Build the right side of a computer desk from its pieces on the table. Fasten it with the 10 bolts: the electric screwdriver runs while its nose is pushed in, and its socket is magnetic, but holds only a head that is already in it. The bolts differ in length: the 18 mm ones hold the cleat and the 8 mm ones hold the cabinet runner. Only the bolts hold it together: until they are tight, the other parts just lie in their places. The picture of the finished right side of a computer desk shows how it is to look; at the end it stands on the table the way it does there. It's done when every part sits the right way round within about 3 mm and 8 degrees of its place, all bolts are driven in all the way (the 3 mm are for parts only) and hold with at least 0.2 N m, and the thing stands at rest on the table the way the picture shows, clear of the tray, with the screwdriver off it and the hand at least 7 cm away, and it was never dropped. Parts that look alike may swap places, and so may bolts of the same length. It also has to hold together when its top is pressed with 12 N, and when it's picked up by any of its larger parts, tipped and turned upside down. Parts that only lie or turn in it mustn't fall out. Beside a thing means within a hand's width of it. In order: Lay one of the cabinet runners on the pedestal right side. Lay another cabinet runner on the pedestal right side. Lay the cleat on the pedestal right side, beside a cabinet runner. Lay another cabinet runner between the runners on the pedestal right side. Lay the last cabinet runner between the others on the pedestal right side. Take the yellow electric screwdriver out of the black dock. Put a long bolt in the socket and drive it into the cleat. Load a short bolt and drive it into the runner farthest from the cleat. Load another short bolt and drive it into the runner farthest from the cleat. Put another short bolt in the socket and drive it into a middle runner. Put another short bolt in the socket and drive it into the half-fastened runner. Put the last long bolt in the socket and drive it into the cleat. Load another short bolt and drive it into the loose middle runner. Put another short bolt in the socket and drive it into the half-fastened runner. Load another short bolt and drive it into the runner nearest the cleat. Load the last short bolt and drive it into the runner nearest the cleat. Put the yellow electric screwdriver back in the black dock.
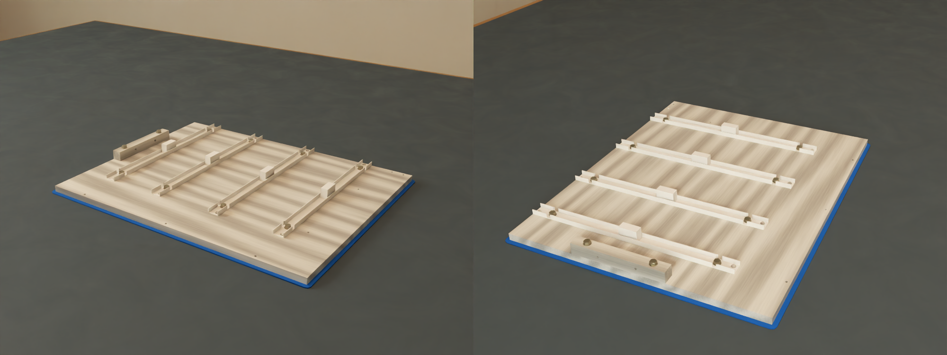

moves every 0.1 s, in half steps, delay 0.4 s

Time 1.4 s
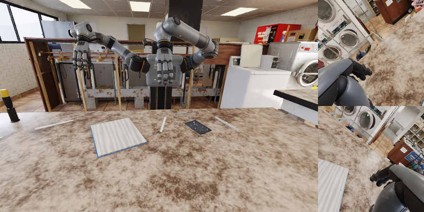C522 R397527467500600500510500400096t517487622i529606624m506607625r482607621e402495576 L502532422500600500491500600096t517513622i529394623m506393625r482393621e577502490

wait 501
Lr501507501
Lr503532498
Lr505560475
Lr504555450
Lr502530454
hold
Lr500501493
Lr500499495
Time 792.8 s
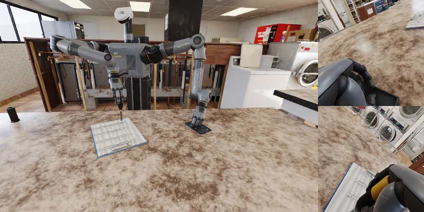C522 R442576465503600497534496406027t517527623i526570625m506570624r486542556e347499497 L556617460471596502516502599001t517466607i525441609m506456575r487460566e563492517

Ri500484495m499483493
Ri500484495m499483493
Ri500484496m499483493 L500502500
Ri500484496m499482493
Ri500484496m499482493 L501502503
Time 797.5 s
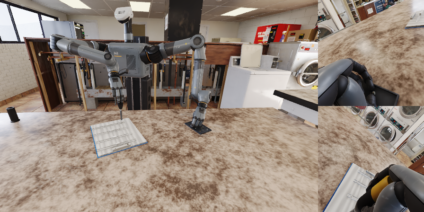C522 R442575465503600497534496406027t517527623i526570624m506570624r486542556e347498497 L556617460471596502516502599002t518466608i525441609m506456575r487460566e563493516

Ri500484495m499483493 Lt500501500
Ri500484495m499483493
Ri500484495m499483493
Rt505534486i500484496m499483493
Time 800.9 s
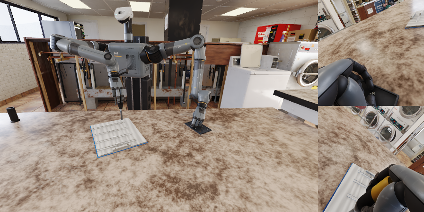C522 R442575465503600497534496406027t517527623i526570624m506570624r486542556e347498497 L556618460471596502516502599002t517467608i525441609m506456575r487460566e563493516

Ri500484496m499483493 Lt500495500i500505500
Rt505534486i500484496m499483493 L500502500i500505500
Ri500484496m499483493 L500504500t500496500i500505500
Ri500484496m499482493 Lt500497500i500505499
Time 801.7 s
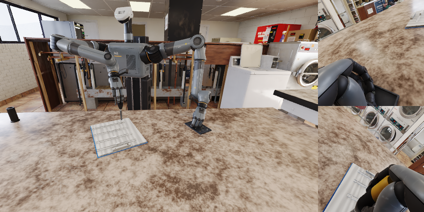C522 R442575465503600497534496406027t516527623i526570624m506570624r486542556e347498497 L556618460471596502516502599000t518462607i525446610m506456575r487460566e563493516

Ri500484496m499483493 Lm500500497
Ri500484496m499483493 Li500502500r500499498
Ri500484495m499482493
Ri500484495m499482493
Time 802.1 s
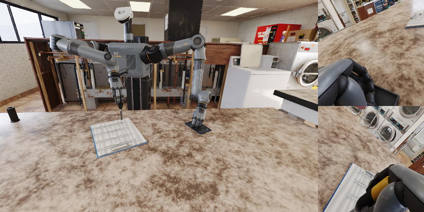C522 R442575465503600497534496406027t516527623i526570624m506570624r486542556e347498497 L556618460471596502516502599000t518463607i524447609m506456573r487460565e563493516

Ri500484495m499483493
Ri500484496m499483493
Ri500484496m499483493
Ri500484496m499483493
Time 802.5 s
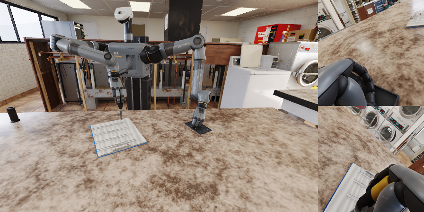C522 R442575465503600497534496406027t516527623i526570624m506570624r486542556e347498497 L556618460471596502516502599000t517463607i524447609m506456570r487459563e563493516

Ri500484495m499483493
Ri500484495m499483493
Ri500484495m499483493
Rt505534486i500484496m499483493
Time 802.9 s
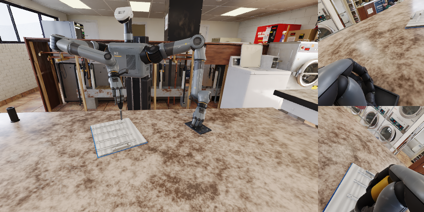C522 R442575465503600497534496406027t516527623i526570624m506570624r486542556e347498497 L556618460471596502516502599000t517463607i524447609m506456570r487459562e563493516

Ri500484496m499483493
Ri500484496m499483493
Ri500484495m499483493
Ri500484495m499483493
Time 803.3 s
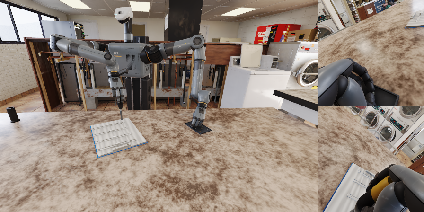C522 R442575465503600497534496406027t516527623i526570624m506570624r486542556e347498497 L556618460471596502516502599000t517463607i524447609m506456570r487459562e563493516

Ri500484495m499483493
Rt505534486i500484496m499483493
Ri500484496m499483493
Ri500484496m499483493
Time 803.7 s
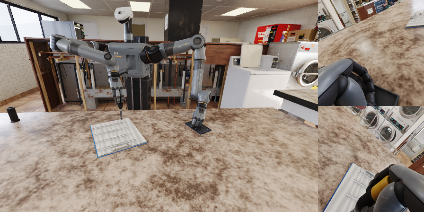C522 R442575465503600497534496406027t517527623i526570624m506570624r486542556e347498497 L556618460471596502516502599000t517463607i524447609m506456570r487459562e563493516

Ri500483495m499483493
Ri500483495m499483493
Ri500483495m499483493
Ri500484495m499483493
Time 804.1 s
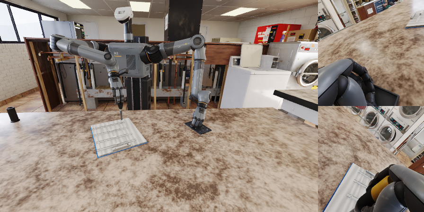C522 R442575465503600497534496406027t517527623i526570624m506570624r486542556e347498497 L556618460471596502516502599000t517463607i524447609m506456570r487459562e563493516

Ri500484495m499483493
Ri500484496m499483493
Ri500484496m499483493
Ri500484496m499483493
Ri500483495m499483493
Ri500483495m499483493
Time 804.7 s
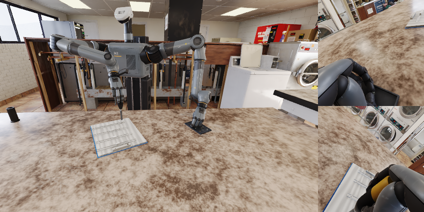C522 R442575465503600497534496406027t517527623i526570624m506570624r486542556e347498497 L556618460471596502516502599000t517463607i524447609m506456570r487459562e563493516

Ri500483495m499483493
Ri500484495m499483493 Lt500499500i500501500
Ri500484496m499483493 Lt500501500i500499500
Ri500484496m499483493
Ri500484496m499483493 Lt500502500i500498500
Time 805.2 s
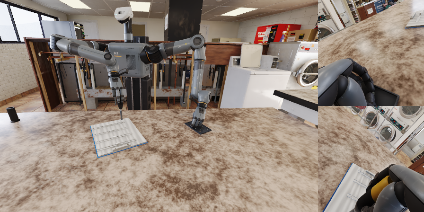C522 R442575465503600497534496406027t517527623i526570624m506570624r486542556e347498497 L556618460471596502516502599000t517463607i524447609m506456570r487459562e563493516

Ri500483495m499483493 Lt500503500i500497500
Ri500483495m499483493 Lt500505501i501496500
Ri500483495m499483493
Ri500484495m499483493 Lt499504501i500497500
